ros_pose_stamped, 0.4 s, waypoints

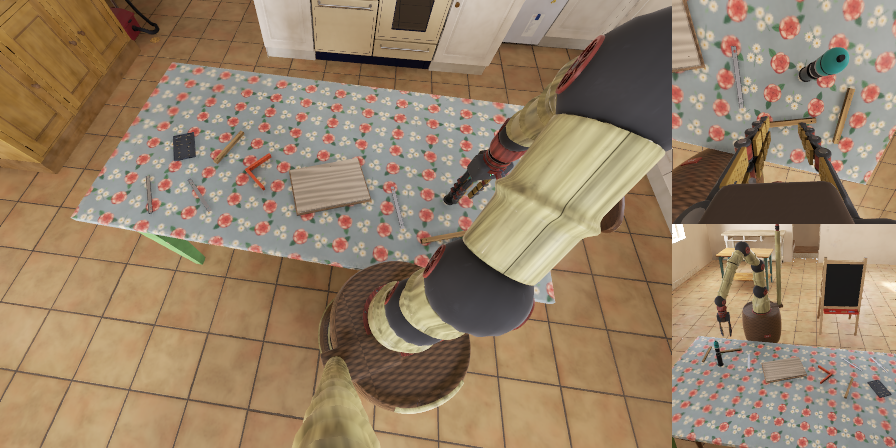R 308 -359 992, 1 0 -100, -19 -98 -1, 45. Base. Camera 31 169 1723, 38 -13 -91, -31 -95 0
pose: {position: {x: 0.3082, y: -0.3588, z: 0.9917}, orientation: {x: -0.995, y: 0.097, z: -0.005, w: 0.003}}
gripper: {position: 0.0455}
base: {forward: 0.0000, left: 0.0000, turn_left: 0.000}

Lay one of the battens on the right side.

pose: {position: {x: 0.2505, y: -0.4673, z: 0.9091}, orientation: {x: -0.988, y: 0.153, z: -0.003, w: -0.003}}
